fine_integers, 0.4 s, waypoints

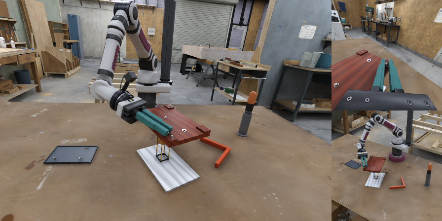R 519 20 189, 62 74 -25, 77 -64 2, 10. Camera 910 -54 407, -91 16 -38, 15 99 7
51907,2048,18924,-19385,-9230,-15166,997

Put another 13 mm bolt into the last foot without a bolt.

52553,623,20032,-20404,-9083,-14869,998
